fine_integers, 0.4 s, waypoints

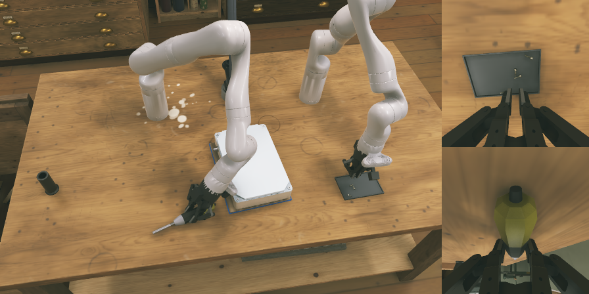R 563 -229 28, 18 -54 -82, 94 34 -1, 32. L 505 354 62, 0 -1 -100, -3 -100 1, 12. Camera 1148 -214 1131, -61 8 -79, 14 99 0
56310,-22863,2824,14963,21373,-4855,3245,50453,35384,6234,31328,-490,2,1202

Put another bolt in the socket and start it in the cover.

56280,-22887,2817,14966,21377,-4855,11,53740,35048,3706,31327,-489,2,1259
